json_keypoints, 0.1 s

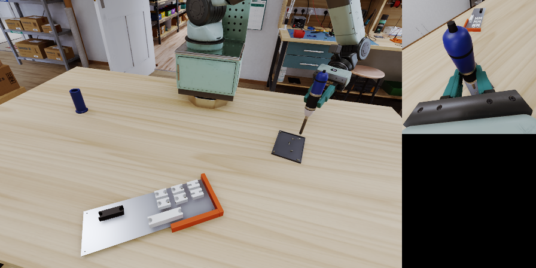R 228 383 931, 68 -47 -56, -57 -82 -1, 32. Camera 897 161 1247, -77 -16 -61, -23 97 3
{"arm": {"points": [146.6, 439.3, 998.0, 243.3, 404.0, 931.0, 213.2, 361.2, 930.6]}}

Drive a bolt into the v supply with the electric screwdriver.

{"arm": {"points": [176.8, 401.9, 999.4, 261.7, 348.5, 932.8, 249.1, 332.4, 932.8]}}
